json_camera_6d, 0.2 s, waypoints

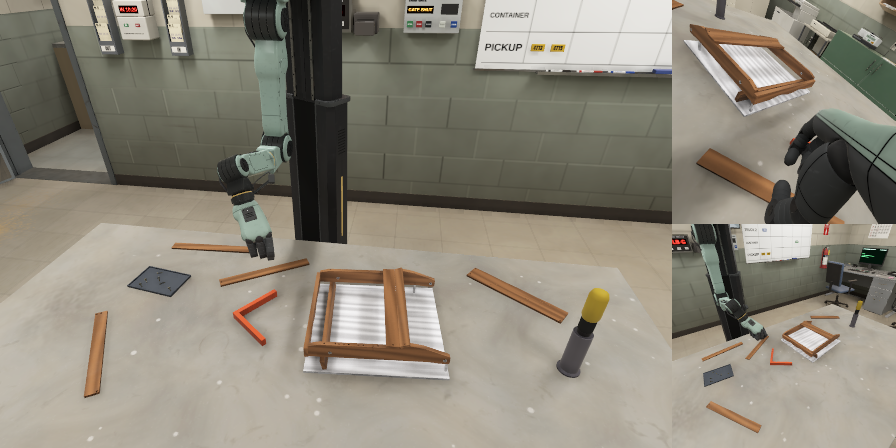R -198 88 1198, 13 79 60, 35 53 -78, 12, tips 22 34 127, 24 77 127, 8 53 86, -14 48 76. Base. Camera 768, -1 -85 -53
{"arm": {"position": [-0.198, 0.088, 1.198], "rotation": [0.929, -0.308, 0.206, 0.347, 0.526, -0.777], "gripper": 0.012, "thumb": [0.022, 0.034, 0.127], "index": [0.024, 0.077, 0.127], "middle": [0.008, 0.053, 0.086], "ring": [-0.014, 0.048, 0.076]}, "base": [0.000, 0.000, 0.000]}

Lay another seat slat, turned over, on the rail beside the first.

{"arm": {"position": [-0.198, 0.089, 1.199], "rotation": [0.929, -0.308, 0.206, 0.347, 0.526, -0.777], "gripper": 0.026, "thumb": [0.022, 0.025, 0.128], "index": [0.022, 0.088, 0.130], "middle": [0.008, 0.053, 0.090], "ring": [-0.014, 0.048, 0.079]}, "base": [0.000, 0.000, 0.000]}
